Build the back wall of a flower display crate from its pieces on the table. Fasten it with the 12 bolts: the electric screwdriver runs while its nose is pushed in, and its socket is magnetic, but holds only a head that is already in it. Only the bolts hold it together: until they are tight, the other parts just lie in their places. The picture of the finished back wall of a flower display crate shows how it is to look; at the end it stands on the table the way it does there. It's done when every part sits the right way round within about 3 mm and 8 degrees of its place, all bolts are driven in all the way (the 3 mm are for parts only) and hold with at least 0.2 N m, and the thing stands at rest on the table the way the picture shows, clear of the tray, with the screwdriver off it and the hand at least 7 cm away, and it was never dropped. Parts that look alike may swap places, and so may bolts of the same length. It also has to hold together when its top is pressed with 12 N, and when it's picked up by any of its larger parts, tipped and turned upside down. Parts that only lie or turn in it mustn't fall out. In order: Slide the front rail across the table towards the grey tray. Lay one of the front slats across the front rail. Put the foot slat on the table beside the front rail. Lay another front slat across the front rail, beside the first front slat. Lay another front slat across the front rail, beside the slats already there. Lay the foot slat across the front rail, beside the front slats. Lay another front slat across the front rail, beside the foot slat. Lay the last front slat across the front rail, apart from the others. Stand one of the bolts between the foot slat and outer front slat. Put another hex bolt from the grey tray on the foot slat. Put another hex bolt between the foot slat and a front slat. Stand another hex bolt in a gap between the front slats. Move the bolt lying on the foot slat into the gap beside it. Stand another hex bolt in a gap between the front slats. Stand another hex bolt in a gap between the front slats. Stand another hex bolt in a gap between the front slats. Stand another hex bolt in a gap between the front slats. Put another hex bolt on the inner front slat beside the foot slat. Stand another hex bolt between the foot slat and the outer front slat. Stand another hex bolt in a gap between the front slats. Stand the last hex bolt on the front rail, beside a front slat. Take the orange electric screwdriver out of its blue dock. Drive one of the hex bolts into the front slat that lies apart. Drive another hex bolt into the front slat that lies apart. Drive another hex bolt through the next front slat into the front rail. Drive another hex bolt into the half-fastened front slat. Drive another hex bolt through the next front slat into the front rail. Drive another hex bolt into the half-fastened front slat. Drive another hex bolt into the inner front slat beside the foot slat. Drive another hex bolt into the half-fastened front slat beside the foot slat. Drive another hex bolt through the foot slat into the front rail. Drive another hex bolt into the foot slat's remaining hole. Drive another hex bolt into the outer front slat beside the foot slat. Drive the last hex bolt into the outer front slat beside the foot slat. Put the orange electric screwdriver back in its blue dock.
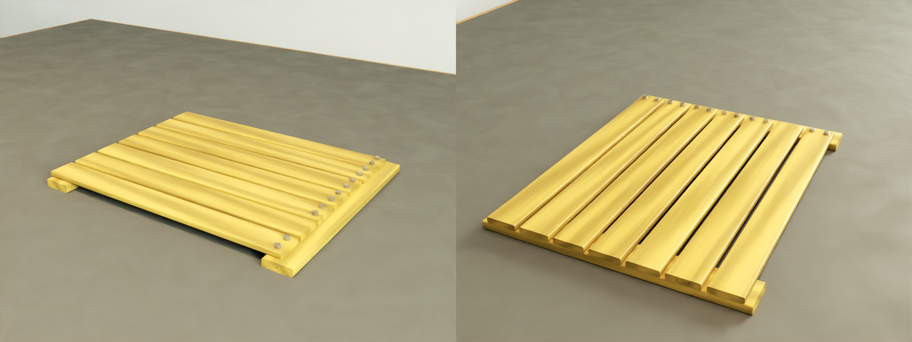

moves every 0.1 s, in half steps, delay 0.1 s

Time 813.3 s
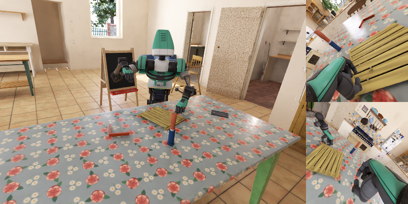C522 R458598595513597479551475417002t518535606i518559608m506544574r490540566l479539559e409609684 L559648564497600500557501582002t518465606i519440608m506457574r490460566l479460559e601629657

L517492492494516491500
L511494496497510495500
L506498499
L502498500500502498500
hold
